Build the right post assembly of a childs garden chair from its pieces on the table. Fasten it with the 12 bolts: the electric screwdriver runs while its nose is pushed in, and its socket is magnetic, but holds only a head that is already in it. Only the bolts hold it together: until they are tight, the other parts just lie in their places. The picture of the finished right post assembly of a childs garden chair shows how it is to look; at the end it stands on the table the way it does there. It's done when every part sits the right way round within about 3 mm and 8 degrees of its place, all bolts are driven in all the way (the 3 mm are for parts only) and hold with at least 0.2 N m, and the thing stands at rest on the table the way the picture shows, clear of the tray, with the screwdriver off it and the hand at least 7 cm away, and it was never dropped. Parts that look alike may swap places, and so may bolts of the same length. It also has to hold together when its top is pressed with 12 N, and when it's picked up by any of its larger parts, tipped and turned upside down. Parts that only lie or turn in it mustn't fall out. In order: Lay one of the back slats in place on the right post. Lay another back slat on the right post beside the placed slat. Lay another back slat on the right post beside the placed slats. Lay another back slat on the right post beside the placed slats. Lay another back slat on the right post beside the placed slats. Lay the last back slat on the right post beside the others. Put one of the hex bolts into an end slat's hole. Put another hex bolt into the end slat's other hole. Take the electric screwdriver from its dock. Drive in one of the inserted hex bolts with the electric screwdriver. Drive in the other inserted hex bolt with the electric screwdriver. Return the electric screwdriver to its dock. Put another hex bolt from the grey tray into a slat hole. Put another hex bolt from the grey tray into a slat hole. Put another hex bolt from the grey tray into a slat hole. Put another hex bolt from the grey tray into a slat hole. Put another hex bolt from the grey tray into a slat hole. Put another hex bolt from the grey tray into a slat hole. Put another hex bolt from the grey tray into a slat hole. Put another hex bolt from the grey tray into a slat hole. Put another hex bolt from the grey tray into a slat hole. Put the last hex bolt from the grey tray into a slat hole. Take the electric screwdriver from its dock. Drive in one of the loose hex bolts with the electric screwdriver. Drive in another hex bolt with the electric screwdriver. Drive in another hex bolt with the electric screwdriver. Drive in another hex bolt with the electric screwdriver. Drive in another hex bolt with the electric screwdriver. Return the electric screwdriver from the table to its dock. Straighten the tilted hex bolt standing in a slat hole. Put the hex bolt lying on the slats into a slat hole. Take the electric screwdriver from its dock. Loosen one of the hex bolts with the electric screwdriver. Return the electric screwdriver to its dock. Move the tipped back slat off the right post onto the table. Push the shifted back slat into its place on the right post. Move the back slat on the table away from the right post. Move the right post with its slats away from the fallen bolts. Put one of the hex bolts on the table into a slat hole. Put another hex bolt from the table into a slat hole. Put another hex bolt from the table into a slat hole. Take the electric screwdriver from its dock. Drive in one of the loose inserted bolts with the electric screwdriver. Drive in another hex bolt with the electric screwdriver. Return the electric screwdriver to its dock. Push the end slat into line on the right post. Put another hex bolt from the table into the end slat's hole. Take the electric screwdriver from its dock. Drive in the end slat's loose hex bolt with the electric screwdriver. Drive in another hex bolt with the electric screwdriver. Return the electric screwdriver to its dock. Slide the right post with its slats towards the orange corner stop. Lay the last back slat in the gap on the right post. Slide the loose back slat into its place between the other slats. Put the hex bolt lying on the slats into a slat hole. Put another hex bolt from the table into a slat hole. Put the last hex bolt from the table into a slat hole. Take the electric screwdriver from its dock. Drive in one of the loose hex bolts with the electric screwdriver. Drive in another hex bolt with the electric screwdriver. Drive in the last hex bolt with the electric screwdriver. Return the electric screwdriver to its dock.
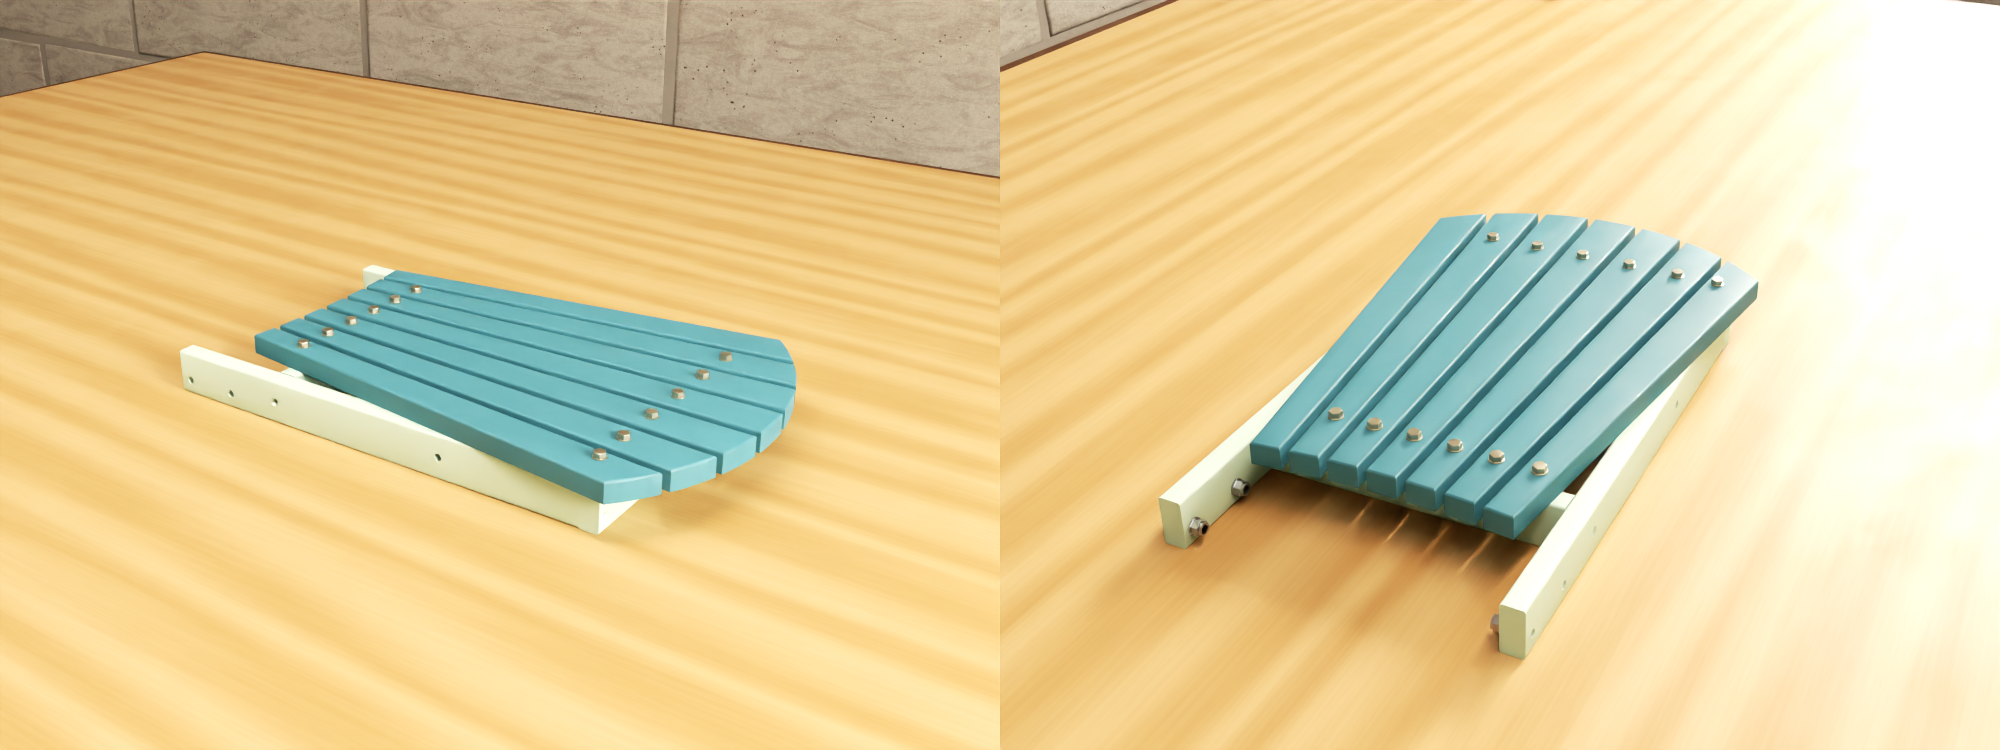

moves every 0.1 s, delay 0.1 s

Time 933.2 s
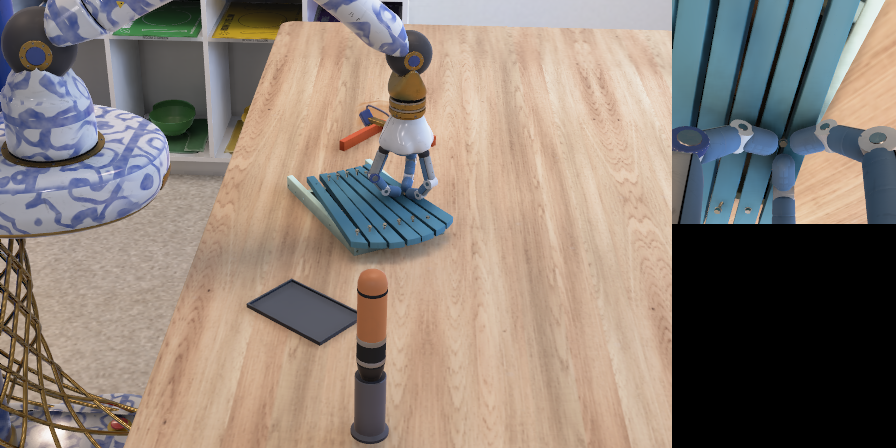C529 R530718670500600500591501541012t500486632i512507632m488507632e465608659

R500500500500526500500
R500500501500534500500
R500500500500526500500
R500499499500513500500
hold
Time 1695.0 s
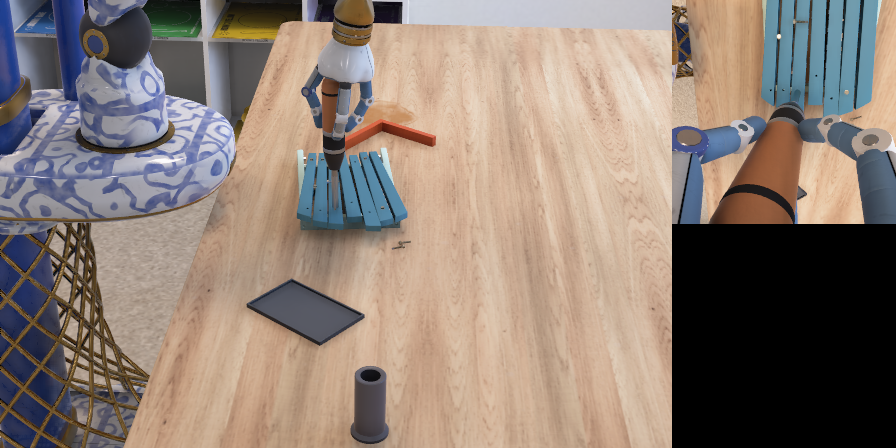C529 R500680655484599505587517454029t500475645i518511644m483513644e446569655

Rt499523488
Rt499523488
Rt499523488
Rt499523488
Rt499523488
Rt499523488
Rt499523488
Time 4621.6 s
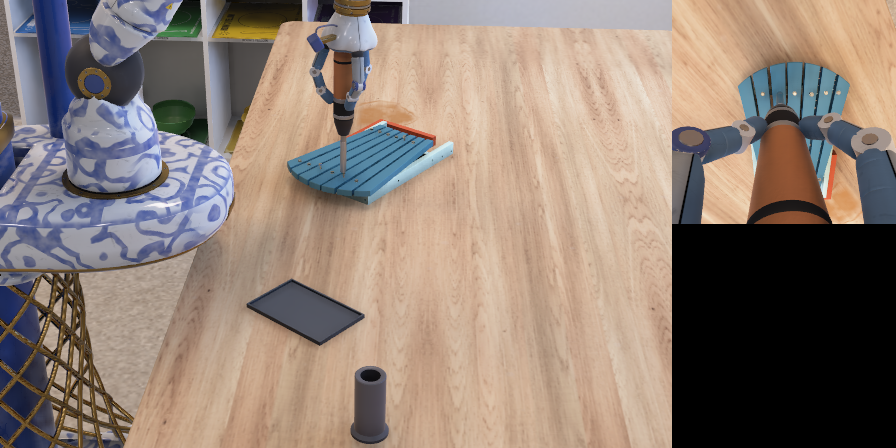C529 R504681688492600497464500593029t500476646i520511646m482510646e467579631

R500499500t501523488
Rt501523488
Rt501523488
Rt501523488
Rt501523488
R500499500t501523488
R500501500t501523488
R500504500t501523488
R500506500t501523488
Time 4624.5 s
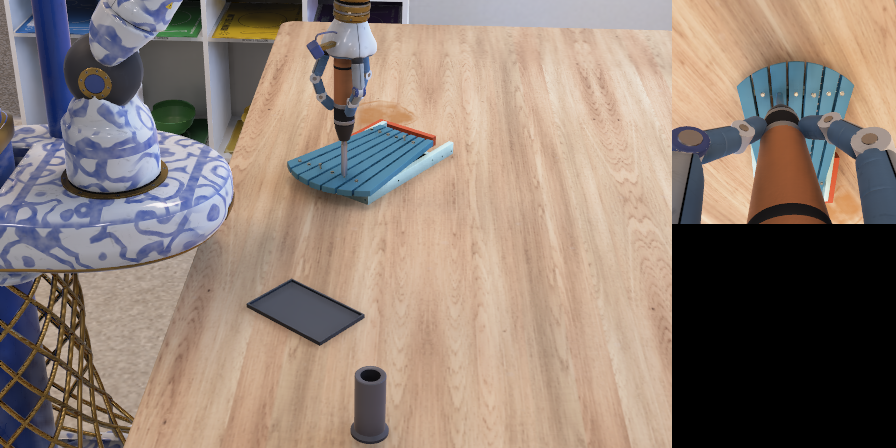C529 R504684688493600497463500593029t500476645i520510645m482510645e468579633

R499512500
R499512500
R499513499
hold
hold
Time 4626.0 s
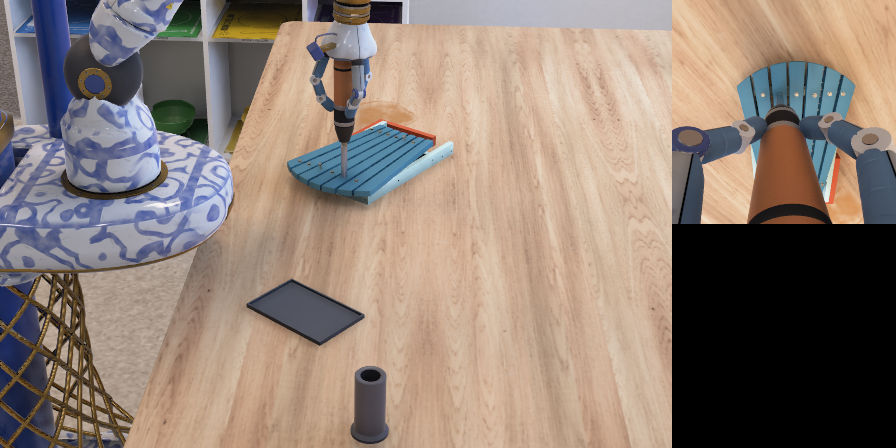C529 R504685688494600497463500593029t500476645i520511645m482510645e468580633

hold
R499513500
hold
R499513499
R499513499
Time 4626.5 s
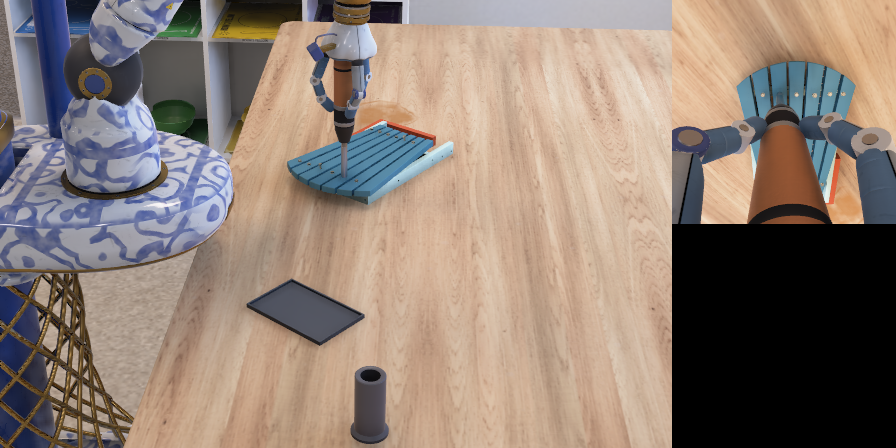C529 R504685688494600497463500593029t500476645i520511645m483510645e468580634

hold
hold
hold
R498513500
Re500500512
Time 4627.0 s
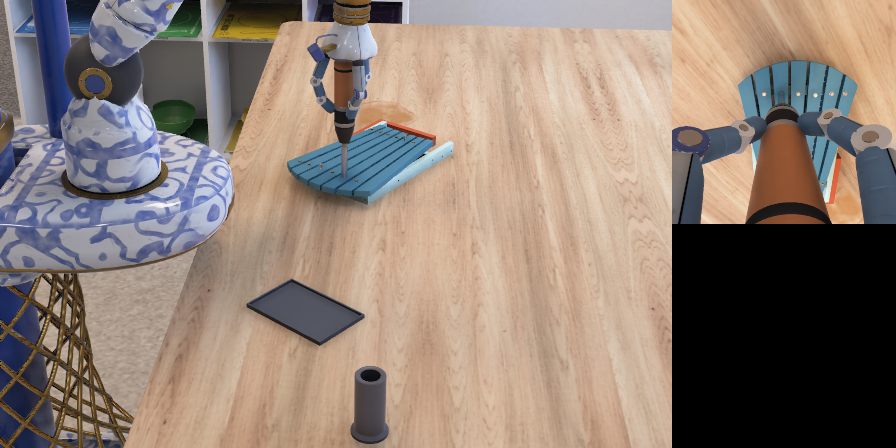C529 R504685688494600497463501593029t500476645i522509645m484511644e468580633

hold
R498511500
R499507499
R499503499
R498499500
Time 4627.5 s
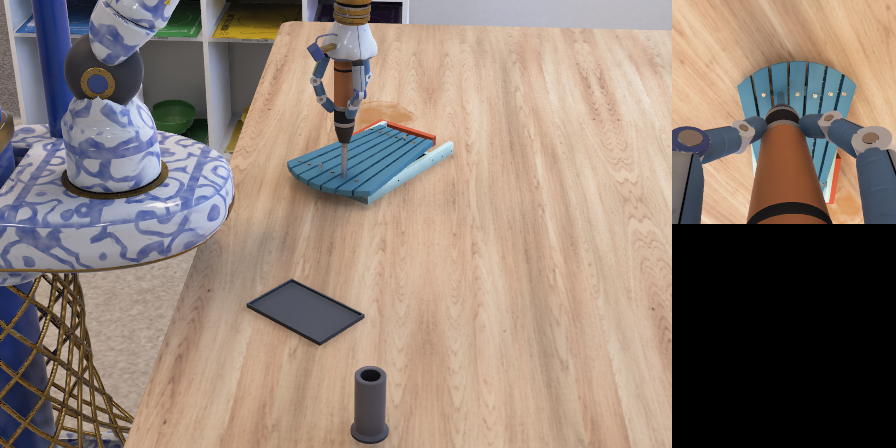C529 R504685688494600497463500593029t500476645i521510645m484511644e466578636

R498498500
Rm523486485
R499501500
hold
hold
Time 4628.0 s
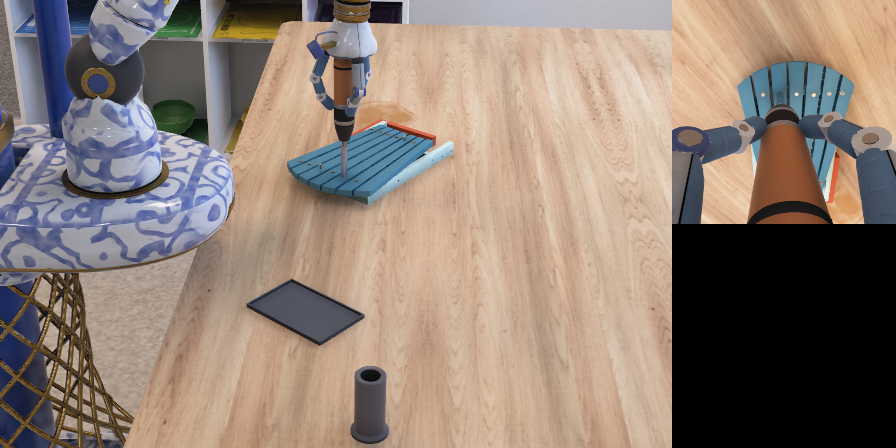C529 R504684688493600497463500593029t500476645i521510645m483511645e465578636

hold
hold
hold
hold
hold
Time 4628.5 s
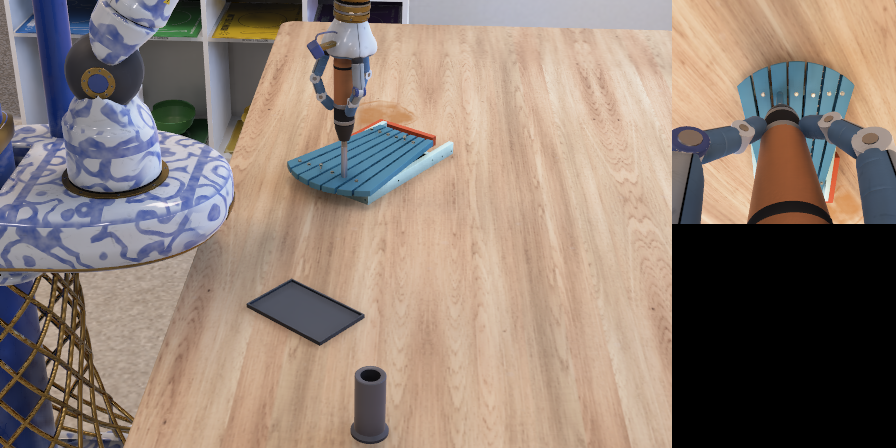C529 R504684688493600497463500593029t500476645i521510645m483511645e465578636

Ri474485484
hold
Rm524487484
hold
hold
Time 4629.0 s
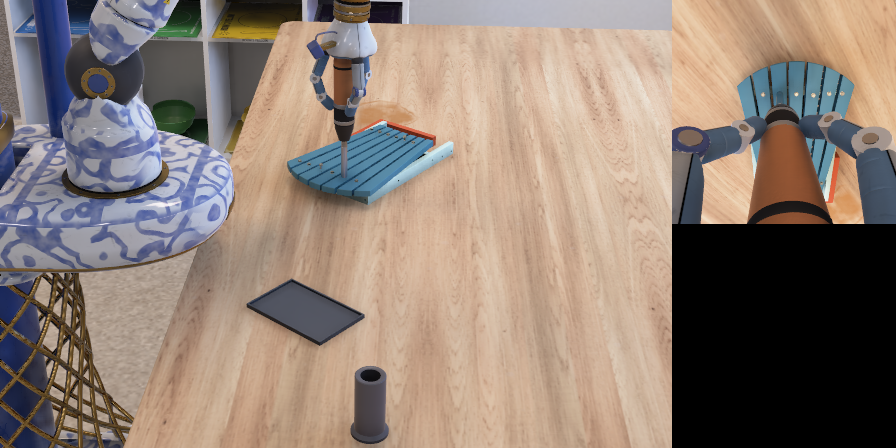C529 R504684688493600497463500593029t500476645i521510645m483511645e465578636

hold
hold
hold
hold
hold
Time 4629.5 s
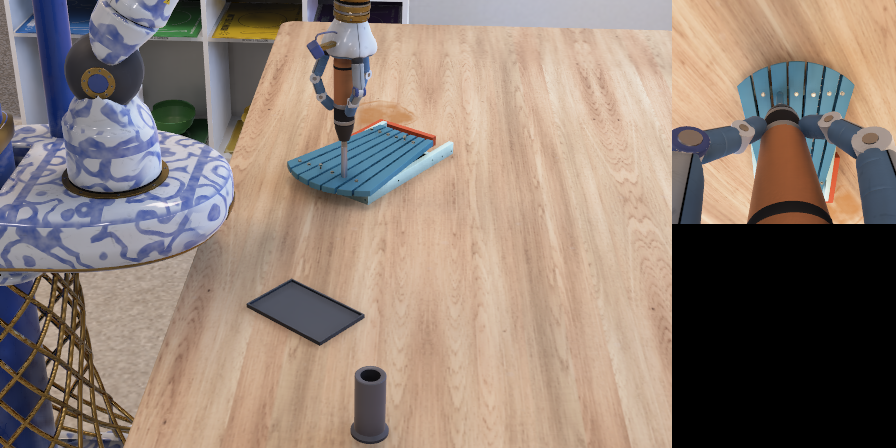C529 R504684688493600497463500593029t500476645i521510645m483511645e465578636

hold
hold
hold
hold
hold
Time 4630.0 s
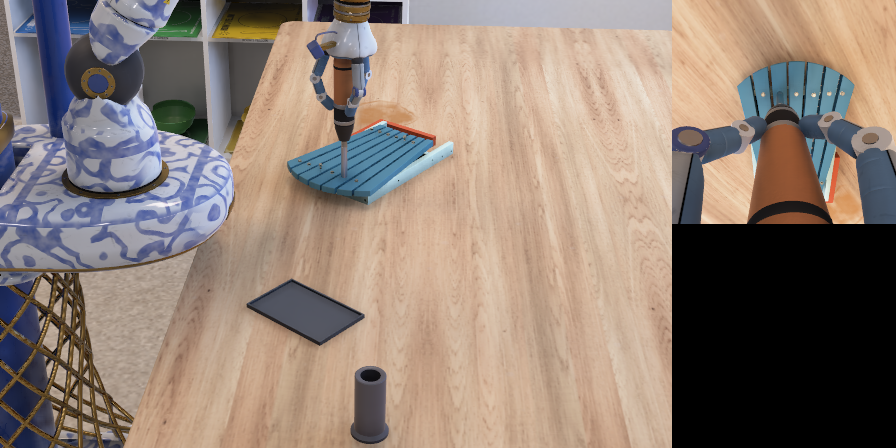C529 R504684688493600497463500593029t500476645i521510645m483511645e465578636

hold
hold
hold
hold
Ri475484484
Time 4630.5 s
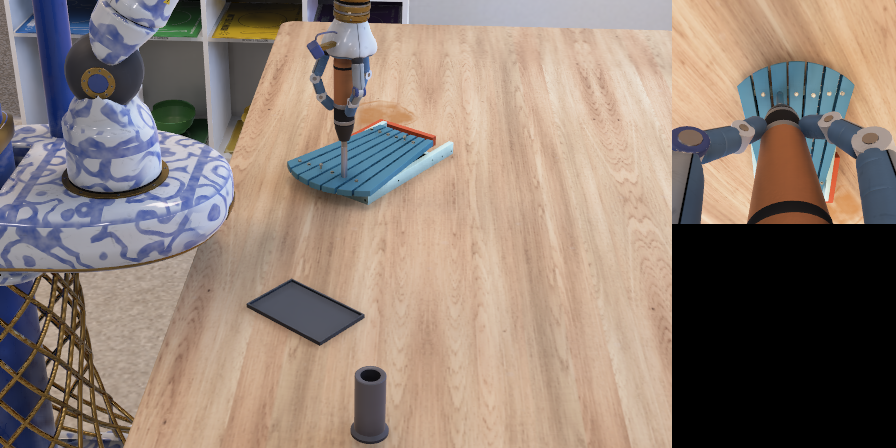C529 R504684688493600497463500593029t500476645i521510645m483511645e465578636

hold
hold
hold
hold
hold
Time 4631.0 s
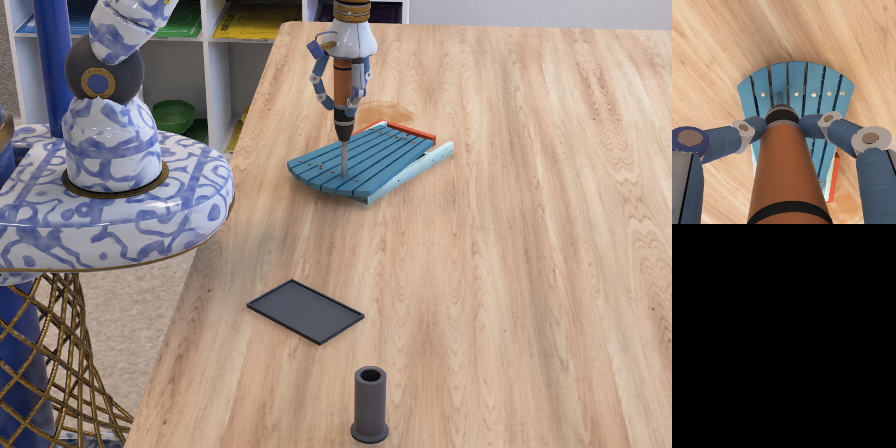C529 R504684688494600497463500593029t500476645i521510645m483511645e465578636

hold
hold
hold
Rm524488484
hold
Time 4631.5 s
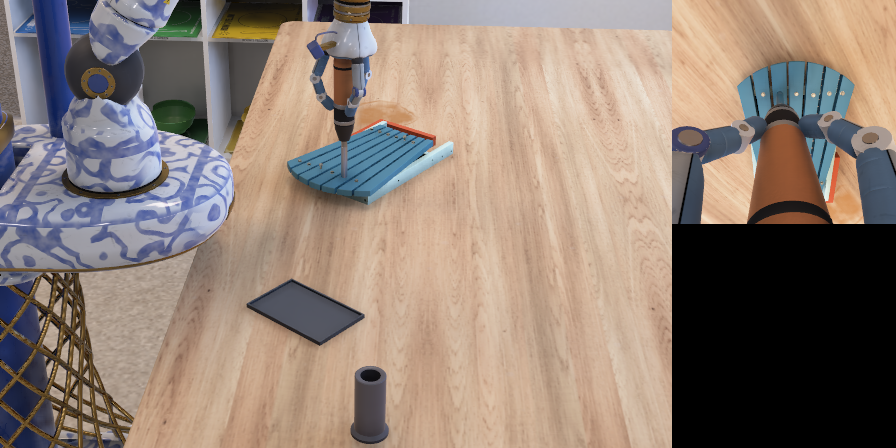C529 R504684688494600497463500593029t500476645i521510645m483511645e465578636

hold
Rm524487484
hold
hold
hold
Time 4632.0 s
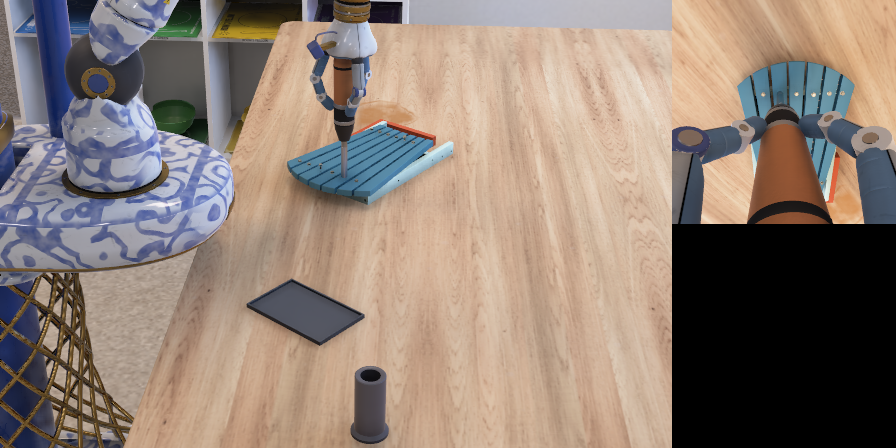C529 R504684688494600497463500593029t500476645i521510645m483511645e465578636

hold
hold
hold
hold
R501501504497500503500
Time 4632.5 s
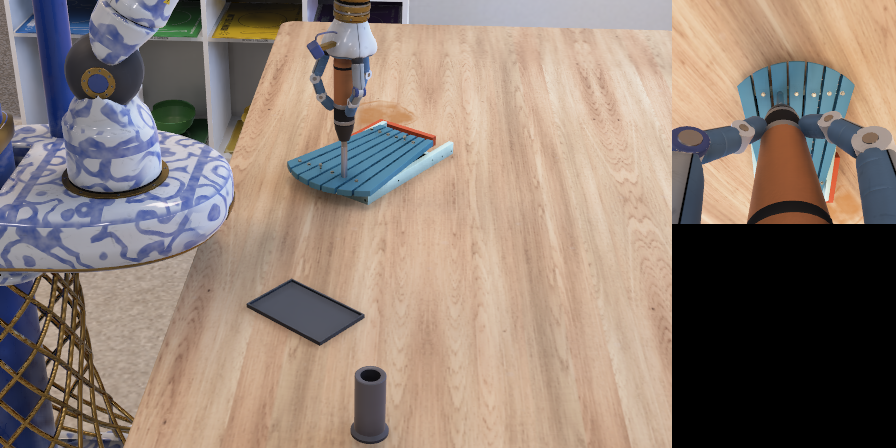C529 R504684688494600497463500593029t500476645i521510645m483511645e465578636

R505501511491500506500
R508502517488500508500
R509503519487500509500
R508504518486500508500i474485484
R508505518486501508500
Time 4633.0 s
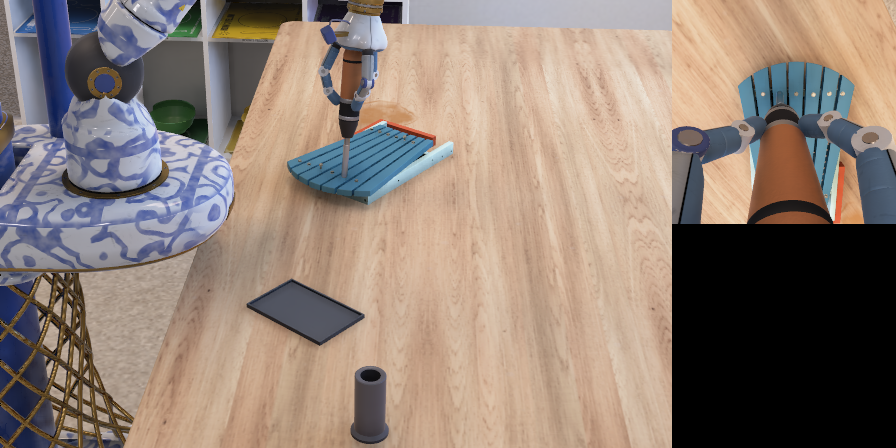C529 R507685694485597480463513592029t500476645i521509645m484511645e473586645

R505503513490501506500
R502500506495500503500
R499496502
R499493501
R502489503501501500500
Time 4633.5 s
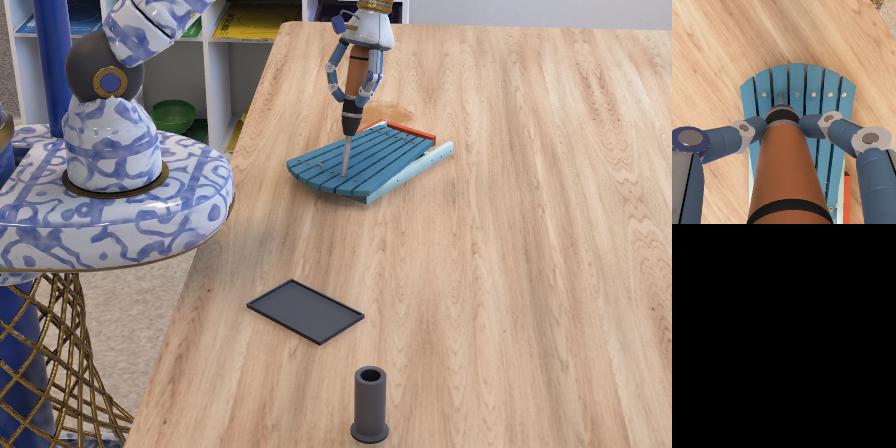C529 R508685698480592468462523590029t500476645i521510646m484512645e479595656

R505486505503501499500
R510486511504500499500
R516490517506500498500
R520494522507500497500
R522495523507500496500m523486484
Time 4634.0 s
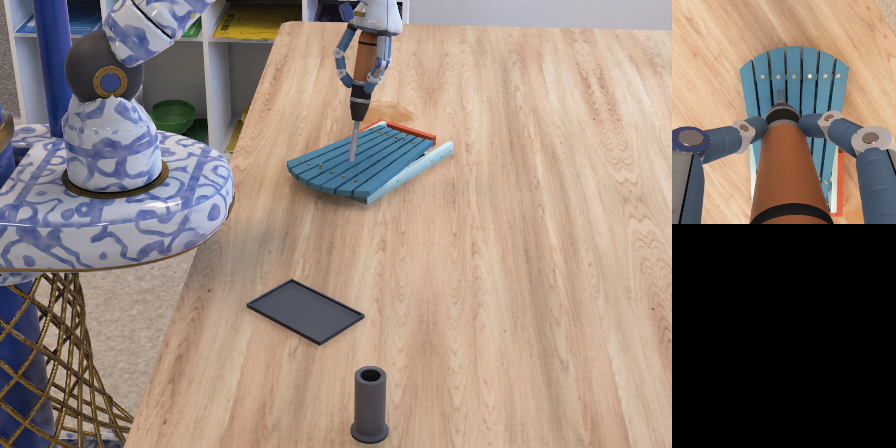C529 R513681704481595474463518591029t500476645i522510646m484512645e479596657

R523495524507500495500
R524496525508500495500i473485483
R523496524508500496500
R521496522507500496500
R518497520506500496500
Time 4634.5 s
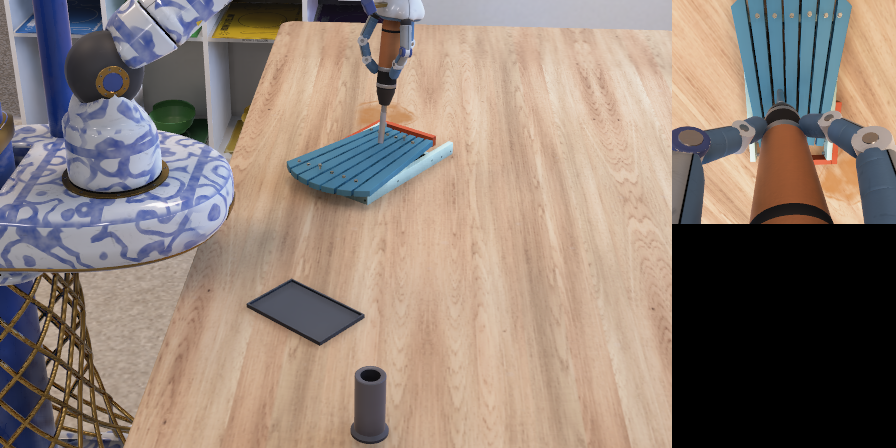C529 R526679718487598488464507593029t500476645i522510646m484512645e482605663

R516497518505500496500m523485484
R515497515505500497500
R513497513505500497500
R510499510
R507502507502500498500
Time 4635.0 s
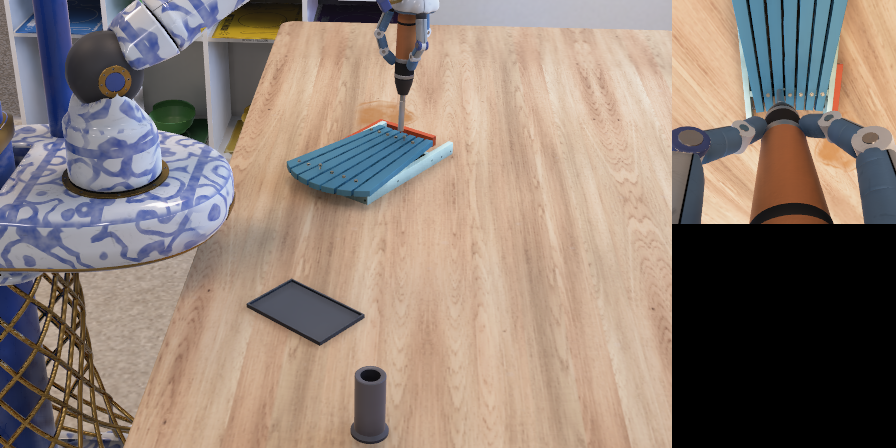C529 R532678726491600496464501593029t500476645i522510646m484512645e483610667

R504504505
R502501501
hold
hold
hold
hold
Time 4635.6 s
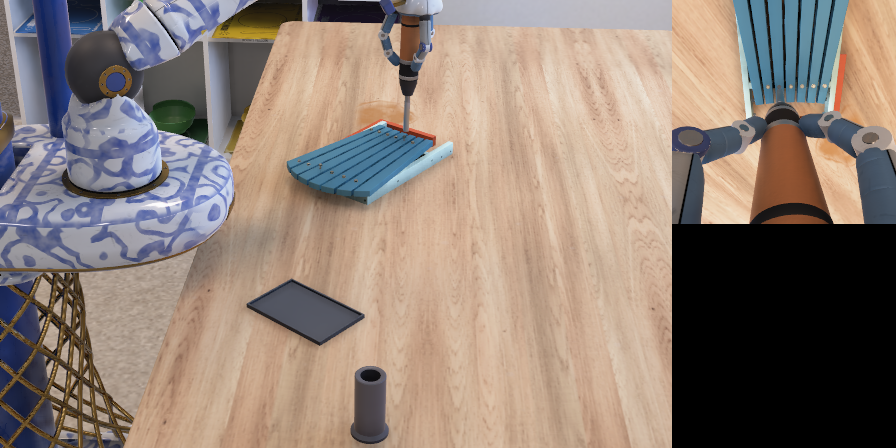C529 R534680728493600497464500593029t500476645i522510646m484512645e484613669

hold
hold
hold
hold
hold
hold
hold
hold
Ri473486483
hold
hold
hold
hold
Rm523485484
Ri473485483
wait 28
Rm523484484
hold
hold
hold
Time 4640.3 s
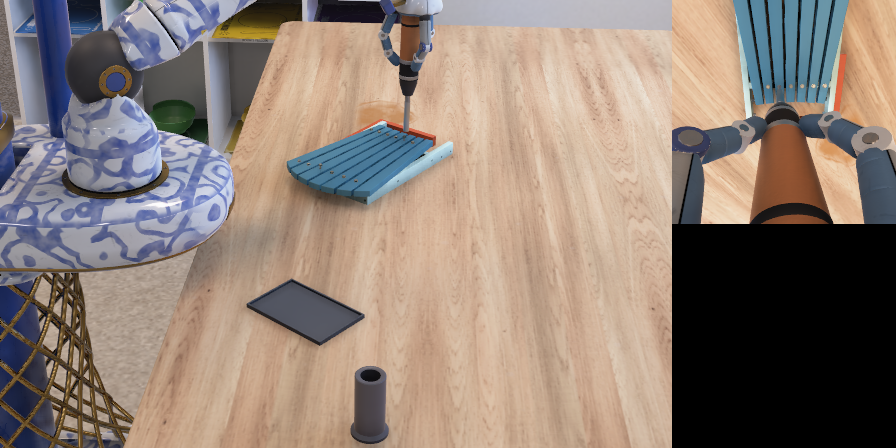C529 R534680728493600497464500593029t500476646i521510646m484511645e484613669

Rm523485484
hold
hold
hold
hold
hold
hold
hold
hold
hold
hold
hold
hold
Rt500520491
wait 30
R499497500501500500500
R499496499502500499500
R499496499502500499500
hold
hold
hold
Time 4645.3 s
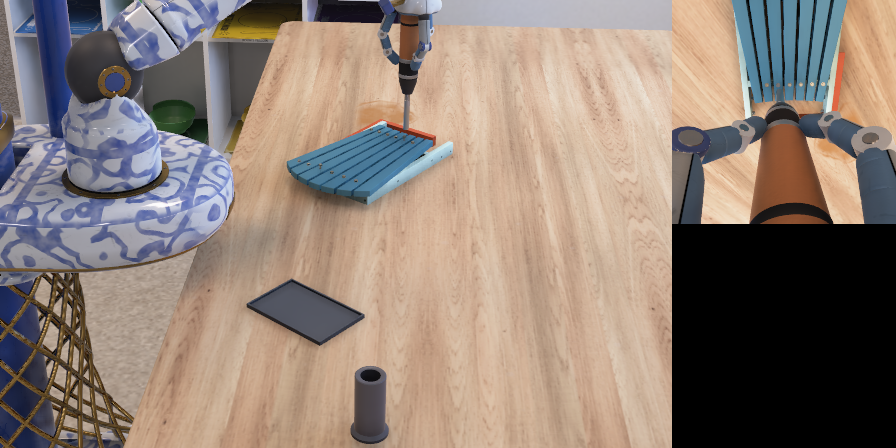C529 R533679728493600499464498593029t500476646i521510646m484511645e484611667

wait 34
R499499499
R498501496
R497503494i473484483
R497503495
R498502497
